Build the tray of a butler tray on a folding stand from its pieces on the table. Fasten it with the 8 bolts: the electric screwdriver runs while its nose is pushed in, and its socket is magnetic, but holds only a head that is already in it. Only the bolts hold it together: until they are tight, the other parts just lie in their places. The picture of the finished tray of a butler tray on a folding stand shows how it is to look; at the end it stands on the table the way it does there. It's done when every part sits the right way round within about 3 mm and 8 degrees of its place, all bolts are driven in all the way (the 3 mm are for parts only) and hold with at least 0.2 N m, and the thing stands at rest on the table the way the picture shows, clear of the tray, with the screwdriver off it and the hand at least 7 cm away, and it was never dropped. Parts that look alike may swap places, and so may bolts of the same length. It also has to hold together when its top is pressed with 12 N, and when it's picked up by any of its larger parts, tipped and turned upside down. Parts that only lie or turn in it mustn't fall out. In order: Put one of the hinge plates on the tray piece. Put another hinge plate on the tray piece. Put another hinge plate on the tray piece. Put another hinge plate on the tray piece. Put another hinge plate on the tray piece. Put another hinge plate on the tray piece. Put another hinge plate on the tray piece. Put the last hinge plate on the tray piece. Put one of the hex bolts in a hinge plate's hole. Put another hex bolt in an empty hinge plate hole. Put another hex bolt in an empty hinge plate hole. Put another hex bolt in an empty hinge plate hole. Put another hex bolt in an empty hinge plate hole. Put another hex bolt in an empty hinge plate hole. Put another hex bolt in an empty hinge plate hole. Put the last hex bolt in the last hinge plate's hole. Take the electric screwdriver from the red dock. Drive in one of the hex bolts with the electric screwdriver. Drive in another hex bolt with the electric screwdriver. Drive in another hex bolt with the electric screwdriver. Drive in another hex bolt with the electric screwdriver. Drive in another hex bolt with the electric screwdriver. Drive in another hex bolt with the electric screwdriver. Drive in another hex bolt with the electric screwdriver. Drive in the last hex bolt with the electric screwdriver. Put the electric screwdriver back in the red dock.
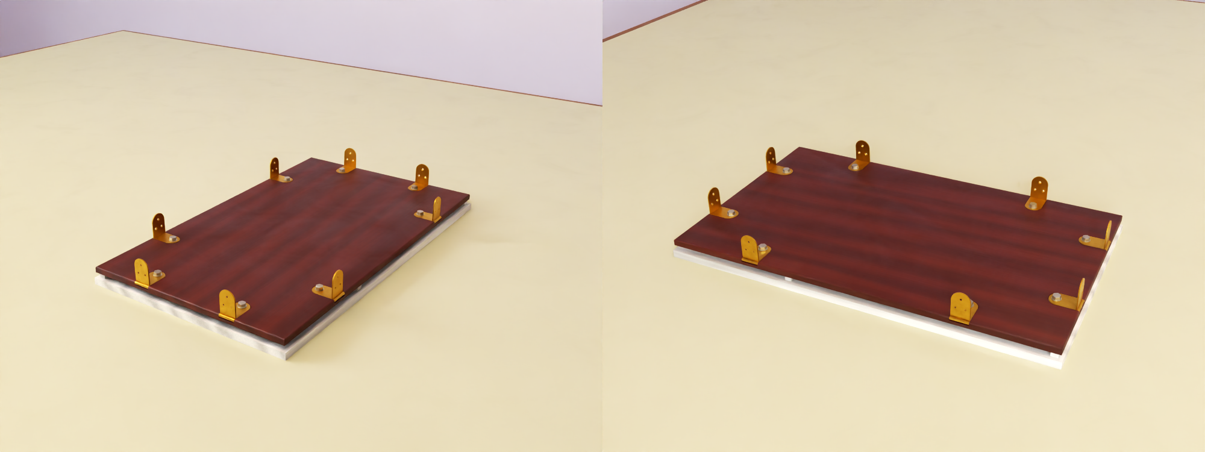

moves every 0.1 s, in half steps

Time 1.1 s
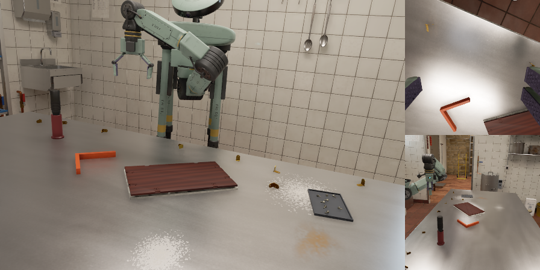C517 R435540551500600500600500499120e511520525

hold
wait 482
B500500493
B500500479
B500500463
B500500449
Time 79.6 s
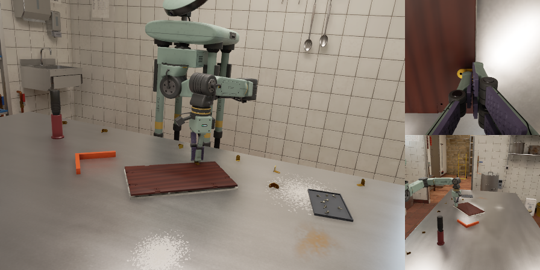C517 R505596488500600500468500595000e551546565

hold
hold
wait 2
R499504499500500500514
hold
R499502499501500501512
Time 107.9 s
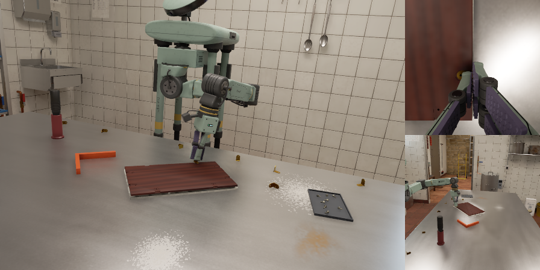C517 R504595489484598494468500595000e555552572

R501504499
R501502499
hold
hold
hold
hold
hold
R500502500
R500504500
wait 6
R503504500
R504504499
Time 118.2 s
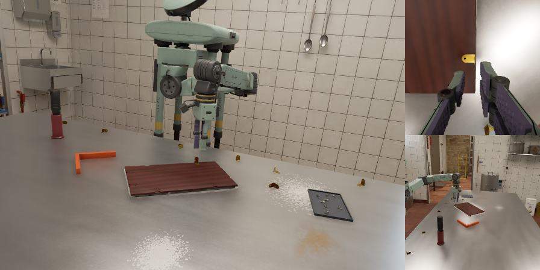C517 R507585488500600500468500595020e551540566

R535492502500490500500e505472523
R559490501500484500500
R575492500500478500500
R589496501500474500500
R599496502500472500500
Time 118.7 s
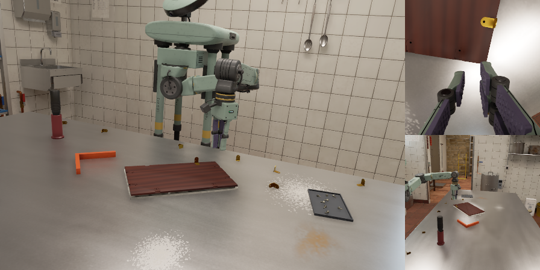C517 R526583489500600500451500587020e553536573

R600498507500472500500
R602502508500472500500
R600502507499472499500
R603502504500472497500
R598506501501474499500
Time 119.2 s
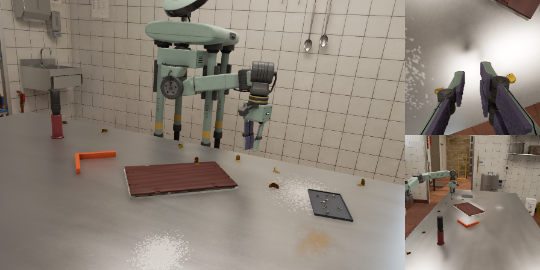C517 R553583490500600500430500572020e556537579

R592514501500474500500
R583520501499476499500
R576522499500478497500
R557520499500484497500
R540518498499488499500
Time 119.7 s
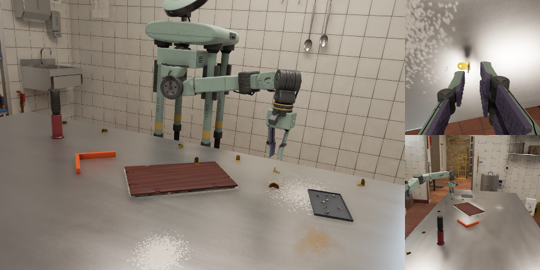C517 R572588490500600500418499557020e556539578

R523510501499492499500
hold
R500500500
hold
hold
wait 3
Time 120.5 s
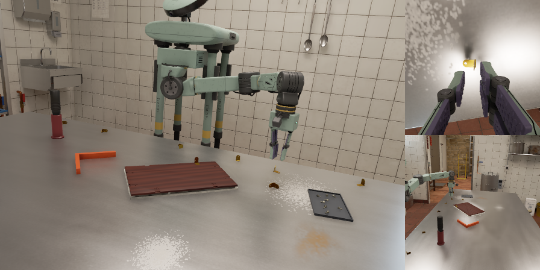C517 R574589490500600500417500555020e556540578

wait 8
R500502500500500500496
R497514497
R494528494500498500494
R493534496
R494532497500498500500
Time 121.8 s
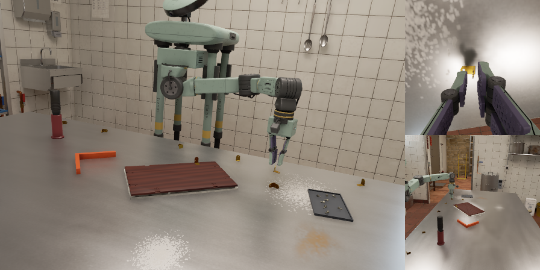C517 R573594489500600500416500554013e556542578

R497528500
R499526501
R499518501
R500506500500500500503
R500500500500500500503
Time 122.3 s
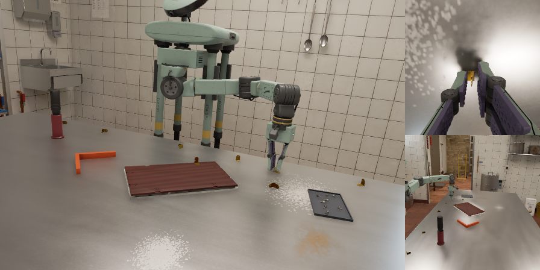C517 R572599490500600500416500554015e557544579

R500500500500500500487
hold
hold
hold
hold
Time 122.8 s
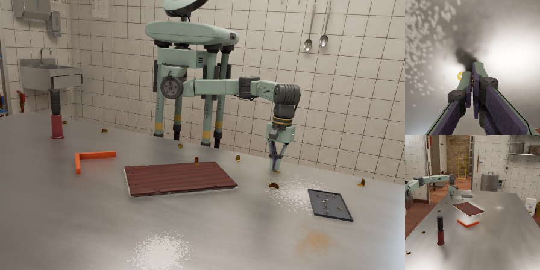C517 R572599490500600500416500554000e557544579

hold
hold
hold
hold
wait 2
R501484499
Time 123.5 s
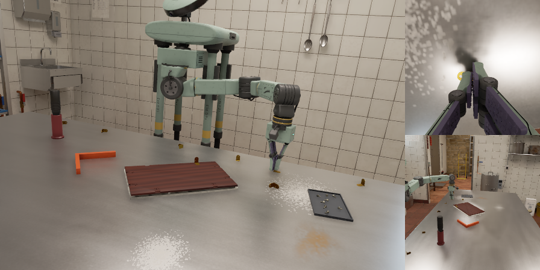C517 R572599490500600500416500554000e557544579

R499464499
R486446497499504501500
R468438495500508503500
R444438493500512503500
R420450494498516504500
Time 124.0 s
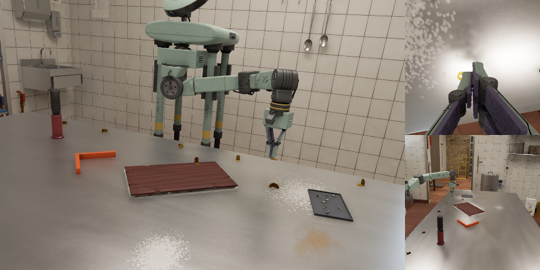C517 R566586489499600499419499558000e556538578

R405466493498518504500
R397480490500518506500
R397492488500518506500
R394498488497518506500
R397502488497518506500
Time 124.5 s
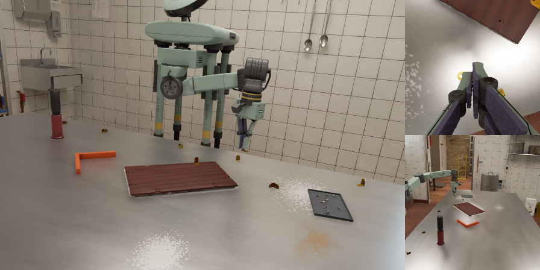C517 R540581486495600498429498571000e554536575

R394504488497518506500
R391502485497518506500
R397498485498518504500
R396498486497518506500
R396502489497518506500
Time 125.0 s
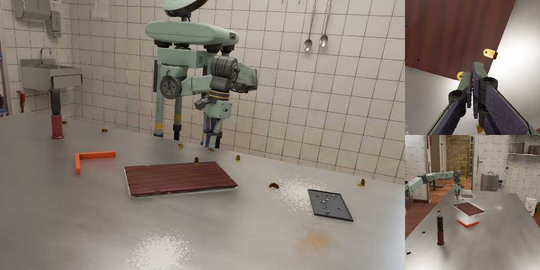C517 R512581482491600497442497582000e550536567

R394502490497518506500
R394500490497518506500
R398500489496516504500
R400502488496516504500
R398508489496518504500
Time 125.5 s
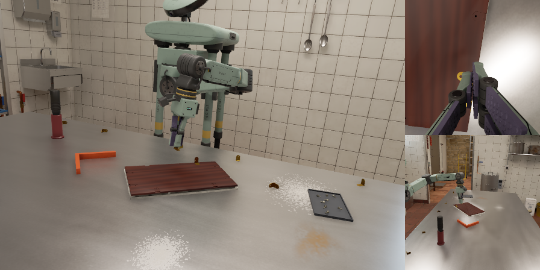C517 R484581479487599496456498590000e543537555

R398516492496518504500
R412528492496516504500
R432540493497512503500
R462546495497508503500
R483546497
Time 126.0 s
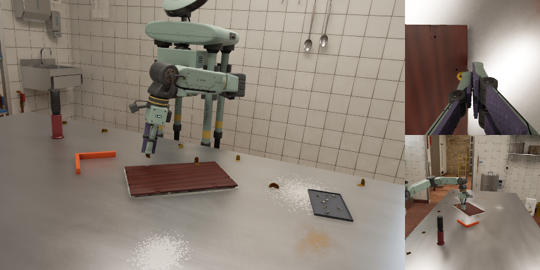C517 R464589477484599495468500595000e535541546

R496532498
hold
R501502501
hold
hold
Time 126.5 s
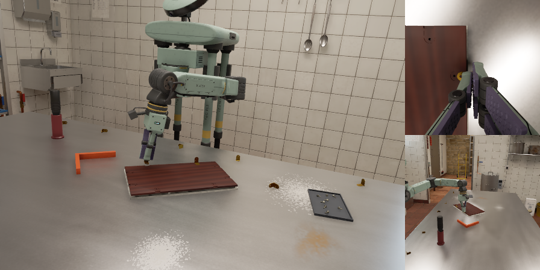C517 R463593477483598494468500595000e536543546

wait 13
R502502496
R503506489
R503508489
R502508490
R502506493
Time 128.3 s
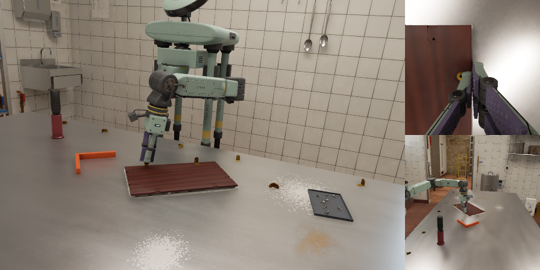C517 R464595475483598495468500595000e535544545

R500506497
hold
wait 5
R503502500
R506502500
R506502500500500497500
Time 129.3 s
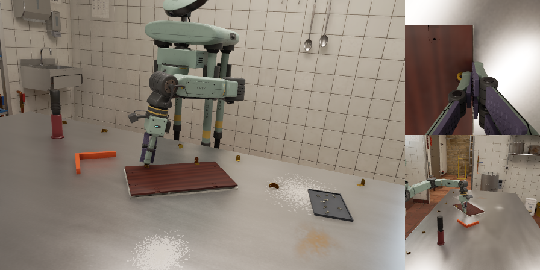C517 R464595475483598494468500595000e535544545

R506502500503500494500
R503502500504500490500
R500502500505500485500
R499502499505498482500
R499502499506498480500
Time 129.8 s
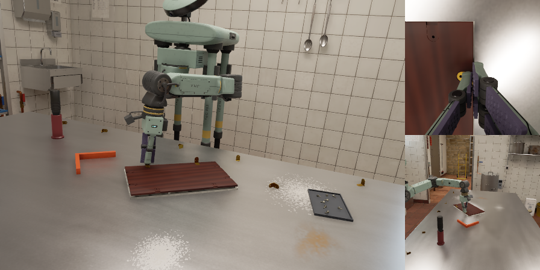C517 R464595475491600497468500595000e531540542

R499502496506500486500
hold
R500500497500500497500
hold
hold
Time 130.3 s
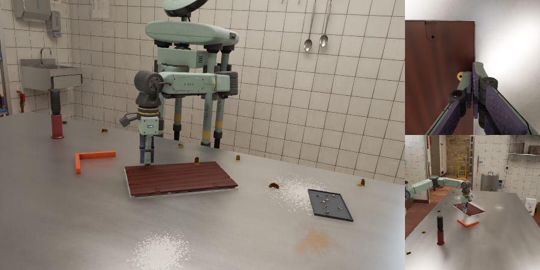C517 R464596475500600500468500595000e527538539

hold
hold
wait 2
R500500497500500500514
hold
R499500499499500501508
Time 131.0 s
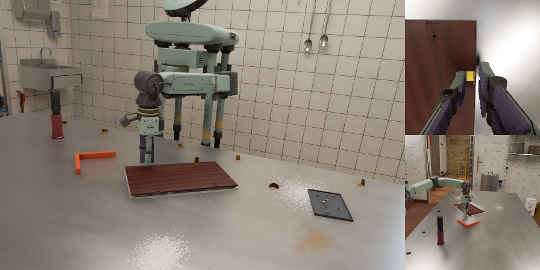C517 R464596474500600501468499595019e527538539

R499492501
R501484501500500500500
R506468500500500500503
R510456502500500500507
R514452503
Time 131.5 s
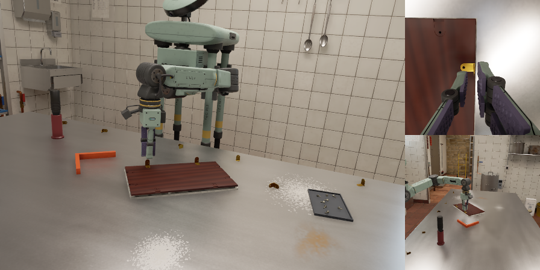C517 R465588475500600500468500595013e527536540

R514460503
R510478502
hold
hold
R500500500
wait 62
R499500501
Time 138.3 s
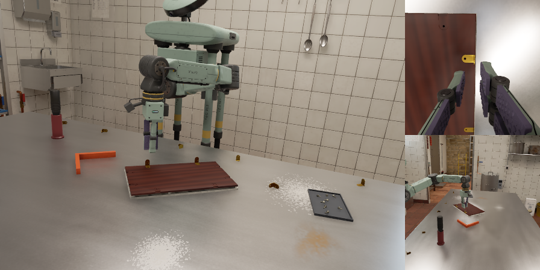C517 R467584475500600500468500595020e528533541

R490498515500502500500
R477496533500504500503
R460494554500504500500
R446494571500506500500
R442498578500508500495
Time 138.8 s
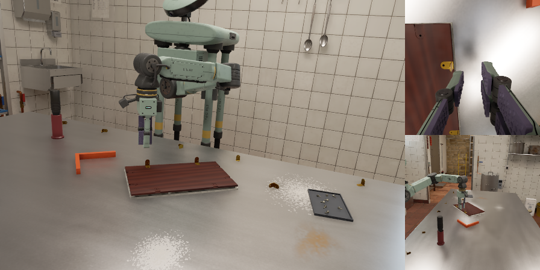C517 R459583485500600500471500596023e529531543

R441502583500508500500
R447504584501506501500
R448502585503506500500
R447500584503508500500
R441498583501508501500
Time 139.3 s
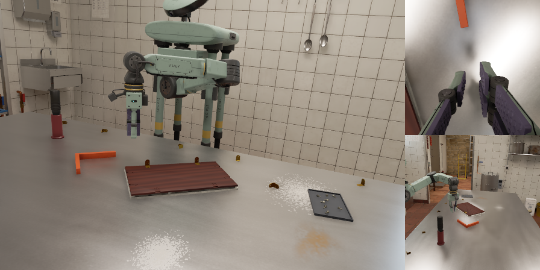C517 R445583508501600500478501597018e528528543

R440500582501508501500
R440500582501508501497
R440500585503508500500
R443500585503506500500
R443500582500508500500
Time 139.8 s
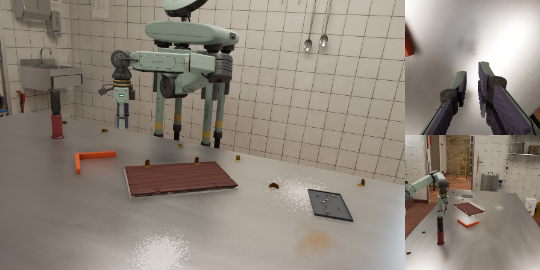C517 R429583530500600500484500599015e519524538

R443500582500508500500e446500469
R439500583501508501500
R437502585501508501500e426508463
R441504581501506501503
R446510574501506501500e422502470
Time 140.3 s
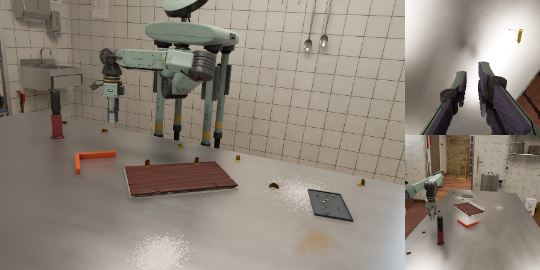C517 R413584552500600500491500600015e501523530

R452516565501506501500e422522467
R458522560501506501494e424532470
R465522550500506500500
R474516536
R484510521501502501500
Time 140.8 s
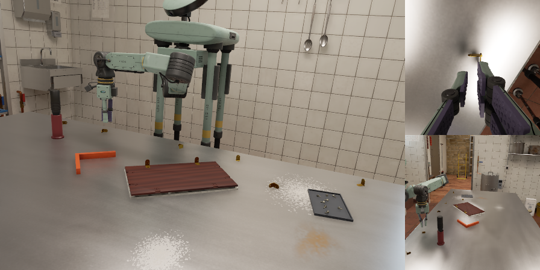C517 R403589566501600499496501600012e483526524

hold
hold
R500500500
hold
hold
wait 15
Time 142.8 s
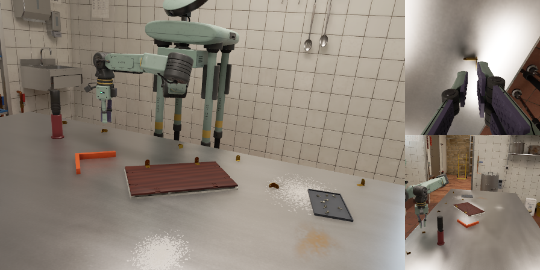C517 R402589567500600500496500600012e482526524

R500508503
R500522506
R501532507
R501536507
R500532506500498500500
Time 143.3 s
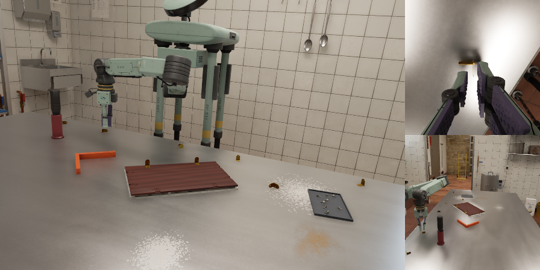C517 R402596569500600500496500600012e481528523

R496524504
R491514503
R486504500
R484500498
R484500498
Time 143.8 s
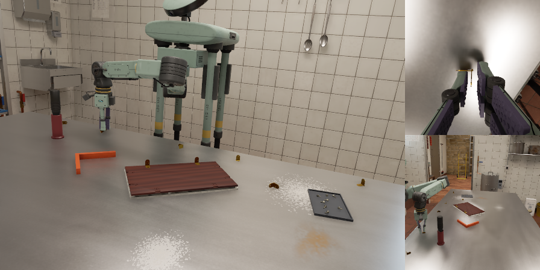C517 R399598569500600500495500600012e477529523

R486500500
R486500500
R489500500
hold
R499500499
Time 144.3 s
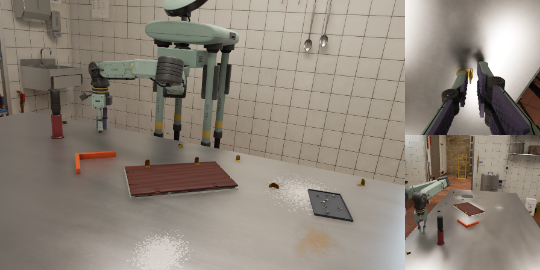C517 R397599569500600500495500600012e474529522

R500500500500500500488
R500500500
hold
hold
hold
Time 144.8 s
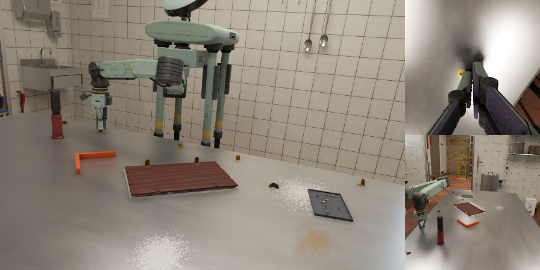C517 R397599569500600500495500600000e474529522

hold
hold
hold
hold
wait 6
R500488500
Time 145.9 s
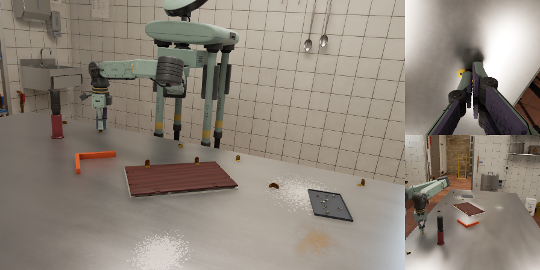C517 R397599569500600500495500600000e474529522

R501468499
R506452489499494499500
R513446473499484499500
R522448457499474499500
R530452444497466500500e558484514
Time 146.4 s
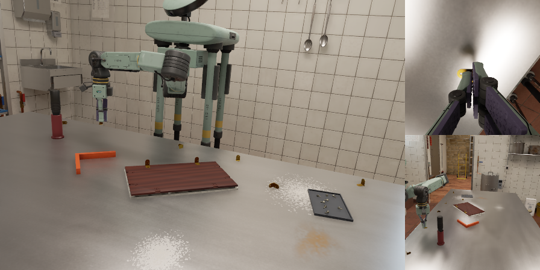C517 R400587563500600499485501599000e481524525

R533462433496462498500
R534476426496462498500
R534488423496464498500
R536494419496464498500
R539498416494462500500
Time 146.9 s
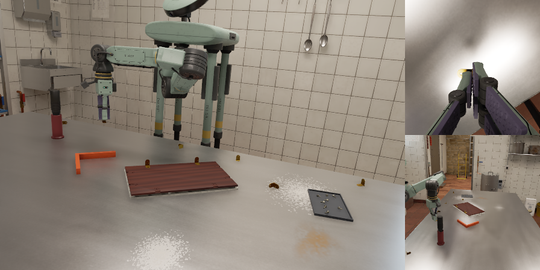C517 R409581544502600497453504588000e497522529

R539500419494462500500
R539502419496462501500
R537502420496464501500
R536500419494464500500
R539500419493462501500
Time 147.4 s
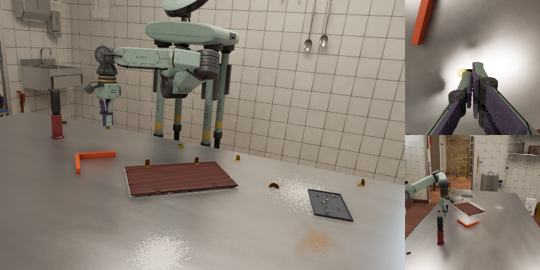C517 R419581522503600494425506566000e508522533

R539500419494462503500
R537500417494462503500
R536498419496464501500
R536496422493464501500e513510502
R536496422493462501500e512534492
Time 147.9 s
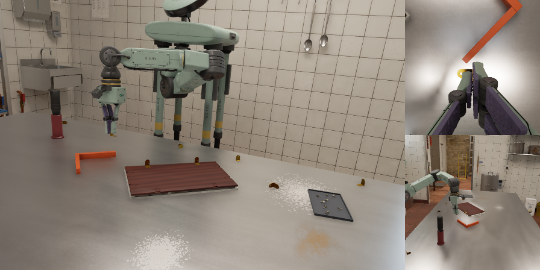C517 R429581501503600491407506537000e513522535

R536498422494462503500
R536502419494462503500
R537504417494464503500
R537504415493464504500
R537506417493464504500
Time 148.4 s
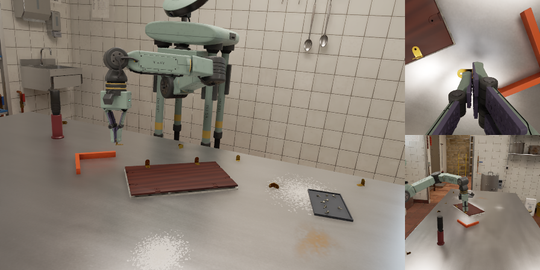C517 R439581479504599488400504503000e513527534

R539508419493462504500
R539514422493464504500
R533526430494468503500
R523538445494474503500
R512542466496482501500
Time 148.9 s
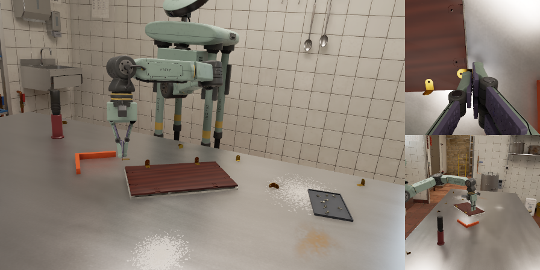C517 R448587460505599485404501472000e511531531

R507542485
R501530499499498501500
hold
hold
hold
